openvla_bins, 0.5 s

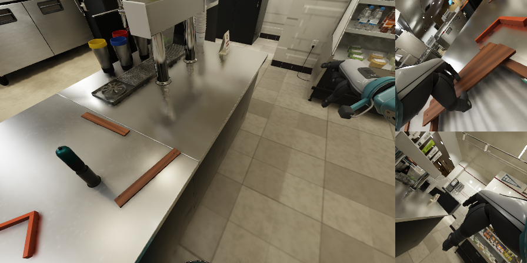R 380 -140 498, 0 3 100, 0 -100 3, 72, tips 15 -12 123, 15 105 124, 6 44 75. L -623 466 326, -16 58 80, 60 70 -39, 20, tips 15 -22 107, 17 -70 108, 6 -45 63. Base. Head 0 48. Camera 593, 0 -67 -74

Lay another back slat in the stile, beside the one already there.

128 128 128 128 128 128 191 128 128 128 128 128 128 128 128 128 128 129 129 128 128 128 15 129 128 127 128 128 128 128 128 128 128 128 128 128 128
